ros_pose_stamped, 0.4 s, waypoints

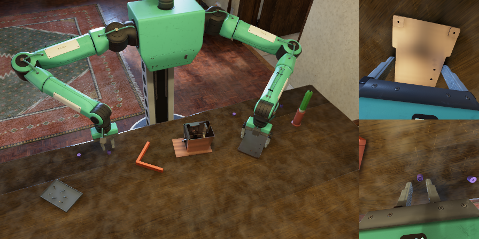R 386 -405 47, 0 0 -100, 0 -100 0, 32. L 566 277 19, -1 0 -100, 76 65 -1, 110. Camera 1303 -425 1096, -65 27 -71, 36 93 2
right_pose: {position: {x: 0.3862, y: -0.4048, z: 0.0473}, orientation: {x: -1.000, y: 0.000, z: 0.001, w: 0.002}}
right_gripper: {position: 0.0320}
left_pose: {position: {x: 0.5661, y: 0.2768, z: 0.0191}, orientation: {x: -0.416, y: -0.909, z: 0.002, w: 0.003}}
left_gripper: {position: 0.1100}

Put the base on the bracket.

right_pose: {position: {x: 0.3862, y: -0.4049, z: 0.0473}, orientation: {x: -1.000, y: 0.000, z: 0.001, w: 0.000}}
left_pose: {position: {x: 0.5660, y: 0.2766, z: 0.0128}, orientation: {x: -0.417, y: -0.909, z: 0.002, w: 0.002}}
